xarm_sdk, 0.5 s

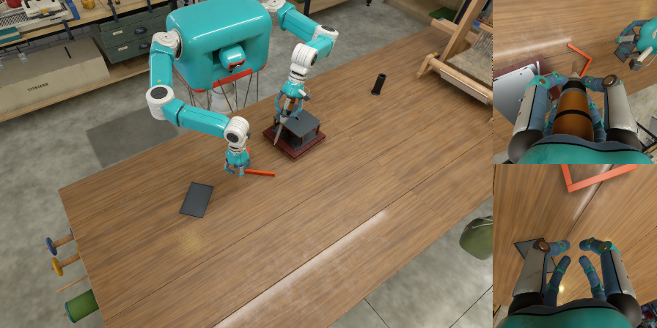R 581 -255 888, 0 0 -100, 98 -20 0, 24, tips 0 -19 123, 18 0 123, 0 19 123, -19 0 123. L 540 -21 1030, 13 -35 -93, 56 -75 36, 28, tips 0 21 122, 22 0 122, 0 -21 122, -19 0 121. Base. Camera 1206 -613 1845, -52 33 -79, 53 85 0
right.set_servo_cartesian([581.5, -255.0, 887.6, -180.0, -0.1, 78.7])
right.set_gripper_position(164)
right.move_thumb(0.0, -19.0, 123.0)
right.move_index(18.4, 0.0, 123.2)
right.move_middle(0.0, 18.7, 123.3)
right.move_ring(-18.5, 0.0, 123.0)
left.set_servo_cartesian([540.2, -20.7, 1030.1, 159.0, 5.9, 34.8])
left.set_gripper_position(191)
left.move_thumb(0.0, 20.5, 121.8)
left.move_index(21.7, 0.0, 122.1)
left.move_middle(0.0, -21.2, 121.6)
left.move_ring(-19.2, 0.0, 121.1)
base.move(0.0, 0.0, 0.0)

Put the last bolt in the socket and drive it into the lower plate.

right.set_servo_cartesian([581.6, -254.7, 887.5, -180.0, -0.2, 78.8])
right.set_gripper_position(165)
right.move_index(18.5, 0.0, 123.2)
right.move_middle(0.0, 19.1, 123.4)
right.move_ring(-18.3, 0.0, 122.9)
left.set_servo_cartesian([548.8, 53.0, 1041.6, 173.6, 1.9, 43.5])
left.set_gripper_position(89)
left.move_thumb(0.0, -1.3, 108.9)
left.move_index(-8.3, 3.0, 103.1)
left.move_middle(2.0, 8.8, 102.6)
left.move_ring(8.7, 3.0, 103.2)
